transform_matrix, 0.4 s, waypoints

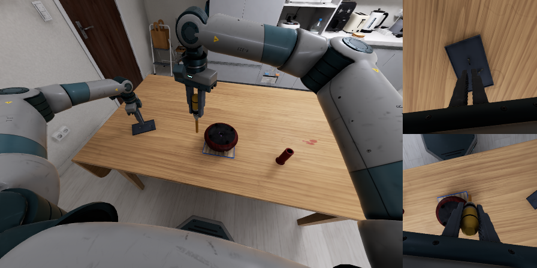R 511 116 1089, 0 0 -100, 35 94 0, 29. L 640 513 817, 0 -1 -100, 93 38 0, 9. Base. Camera 131 19 1439, 61 12 -78, 20 -98 0
right matrix: -0.938 0.345 -0.005 0.511 0.345 0.938 -0.003 0.116 0.003 -0.005 -1.000 1.089; gripper: 0.029
left matrix: -0.377 0.926 0.000 0.640 0.926 0.377 -0.012 0.513 -0.011 -0.004 -1.000 0.817; gripper: 0.009
base: 0.000 0.000 0.000

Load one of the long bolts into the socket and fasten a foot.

right matrix: -0.938 0.346 0.002 0.507 0.346 0.938 0.002 0.141 -0.002 0.003 -1.000 1.094; gripper: 0.019
left matrix: -0.407 0.914 0.005 0.641 0.914 0.407 -0.005 0.517 -0.006 0.002 -1.000 0.816; gripper: 0.010
